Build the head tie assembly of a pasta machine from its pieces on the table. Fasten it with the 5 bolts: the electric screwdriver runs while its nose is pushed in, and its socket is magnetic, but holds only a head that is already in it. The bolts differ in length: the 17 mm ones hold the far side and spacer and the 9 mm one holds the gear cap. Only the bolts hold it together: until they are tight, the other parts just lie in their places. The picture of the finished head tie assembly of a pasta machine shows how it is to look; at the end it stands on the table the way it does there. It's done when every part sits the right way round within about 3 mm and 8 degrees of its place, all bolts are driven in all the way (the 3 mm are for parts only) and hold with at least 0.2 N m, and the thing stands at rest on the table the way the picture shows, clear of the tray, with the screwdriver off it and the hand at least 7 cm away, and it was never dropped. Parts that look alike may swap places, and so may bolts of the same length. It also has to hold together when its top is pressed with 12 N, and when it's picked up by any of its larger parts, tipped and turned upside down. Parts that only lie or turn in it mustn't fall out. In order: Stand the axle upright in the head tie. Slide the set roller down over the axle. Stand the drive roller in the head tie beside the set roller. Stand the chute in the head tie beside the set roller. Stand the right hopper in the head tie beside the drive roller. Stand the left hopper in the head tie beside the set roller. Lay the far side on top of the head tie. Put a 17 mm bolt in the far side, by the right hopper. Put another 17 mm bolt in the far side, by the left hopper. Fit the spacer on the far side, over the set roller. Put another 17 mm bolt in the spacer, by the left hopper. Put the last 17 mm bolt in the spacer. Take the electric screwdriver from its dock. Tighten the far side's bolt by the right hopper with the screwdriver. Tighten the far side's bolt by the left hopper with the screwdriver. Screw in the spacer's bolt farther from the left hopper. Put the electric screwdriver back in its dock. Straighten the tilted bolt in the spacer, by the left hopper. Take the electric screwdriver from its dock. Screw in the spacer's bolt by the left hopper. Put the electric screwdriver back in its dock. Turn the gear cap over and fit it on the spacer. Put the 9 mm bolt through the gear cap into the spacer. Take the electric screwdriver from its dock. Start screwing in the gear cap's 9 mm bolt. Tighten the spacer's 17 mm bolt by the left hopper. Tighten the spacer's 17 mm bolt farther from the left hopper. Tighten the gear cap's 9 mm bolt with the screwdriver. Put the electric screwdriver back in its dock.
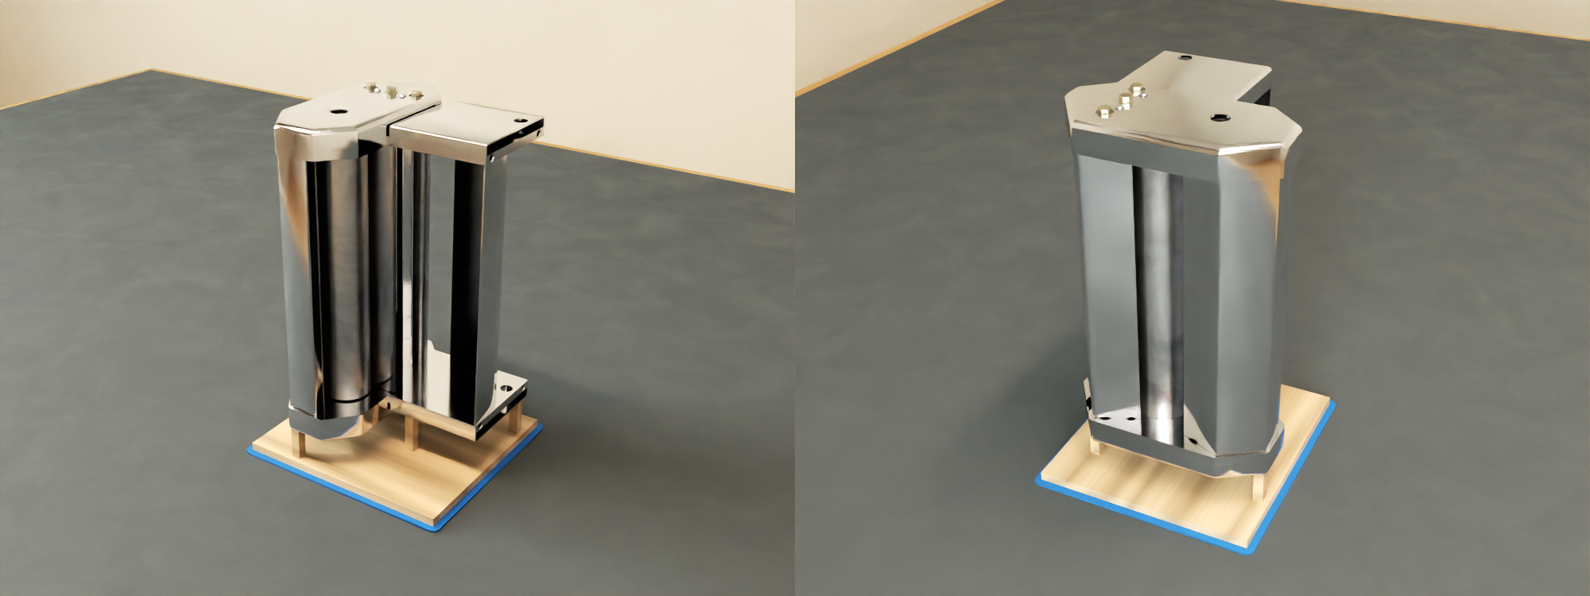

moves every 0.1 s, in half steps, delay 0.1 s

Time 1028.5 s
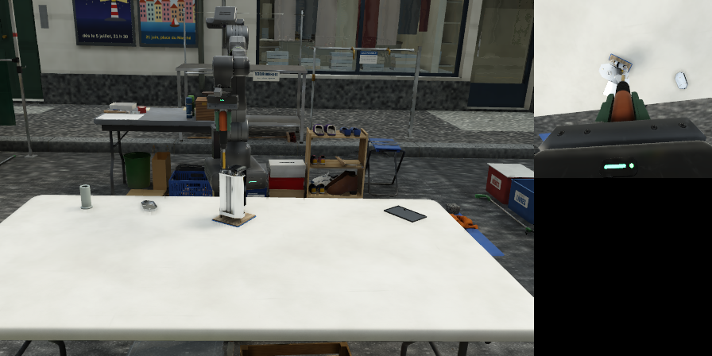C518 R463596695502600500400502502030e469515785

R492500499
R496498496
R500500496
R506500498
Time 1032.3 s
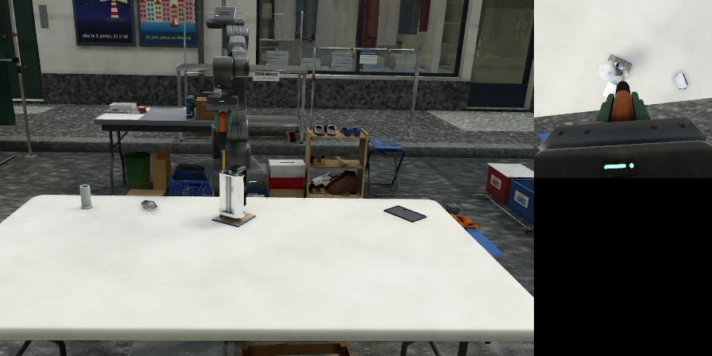C518 R462596695501600500400501502030e470515784

hold
hold
hold
hold
hold
R498500504
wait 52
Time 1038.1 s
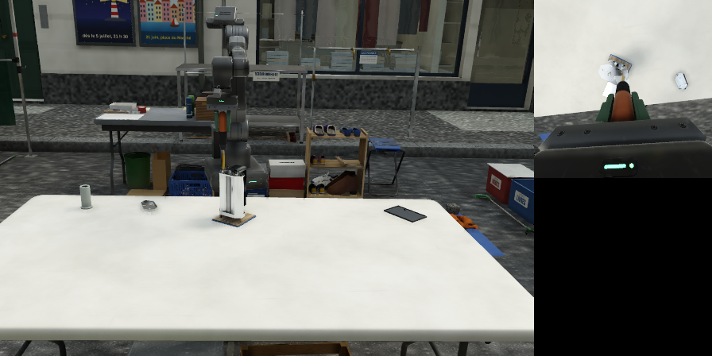C518 R462596695501600500400501502030e470515784

hold
hold
hold
hold
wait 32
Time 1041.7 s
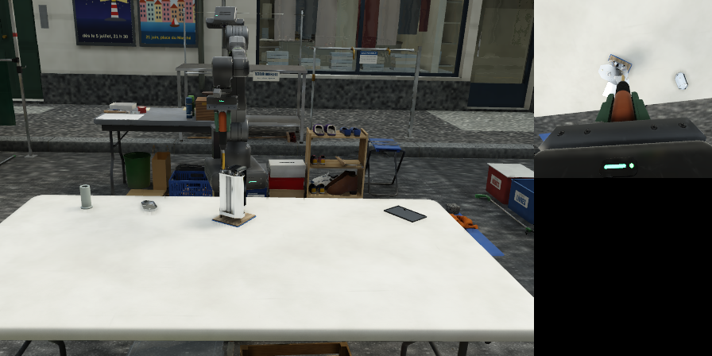C518 R462596695501600500400501502030e470515784

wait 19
R500504504
R500514504
R500516504
hold
hold
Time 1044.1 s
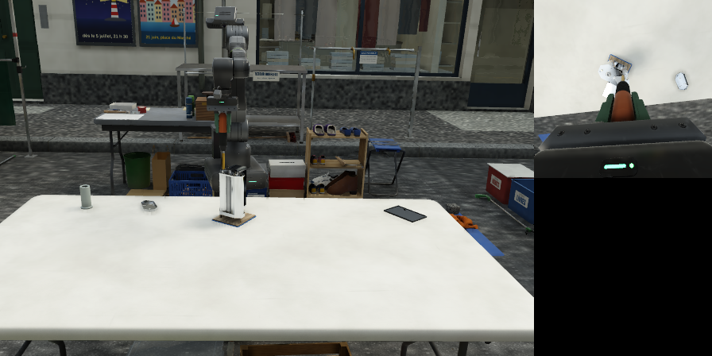C518 R462597695501600500400501502030e470515784

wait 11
R498506504
R498500504
R500496504
hold
hold
